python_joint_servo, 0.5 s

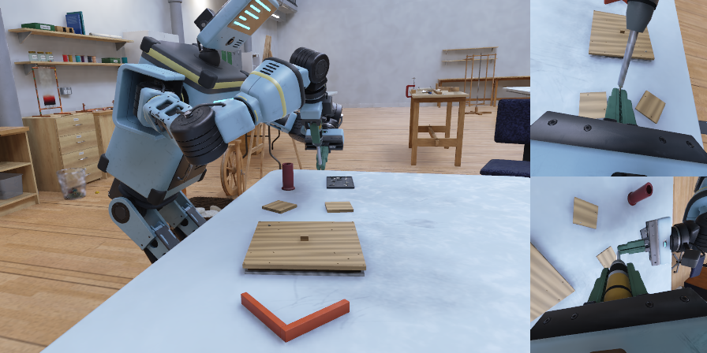R joints 103 45 -53 104 -78 90 -123, 505 -161 231, -1 53 -85, 0 85 53, 30. L joints 91 19 -62 97 82 -63 155, 501 -83 129, 0 -76 -66, -100 0 -1, 2. Torso joints 358. Base. Camera 695 -1212 385, -30 92 -24, 95 30 -4
right.servo_j([1.802, 0.793, -0.918, 1.813, -1.353, 1.578, -2.141])
right.gripper.move(0.030)
left.servo_j([1.580, 0.332, -1.082, 1.701, 1.433, -1.104, 2.710])
left.gripper.move(0.002)
torso.move(0.358)
base.move(0.000, 0.000, 0.000)

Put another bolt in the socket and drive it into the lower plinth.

right.servo_j([1.789, 0.788, -0.921, 1.813, -1.356, 1.566, -2.150])
right.gripper.move(0.000)
left.servo_j([1.580, 0.331, -1.079, 1.702, 1.434, -1.099, 2.710])
left.gripper.move(0.000)
